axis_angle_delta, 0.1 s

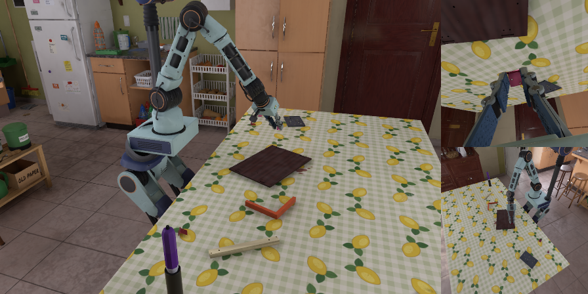R 469 221 127, 26 57 -78, -95 29 -10, 22. Base. Camera 721 -1236 726, -31 85 -43, 94 33 -3

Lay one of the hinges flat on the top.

position: 0.2 -1.3 -3.4; rotation: 0.81 0.14 -0.57 7.8; gripper: 0.0
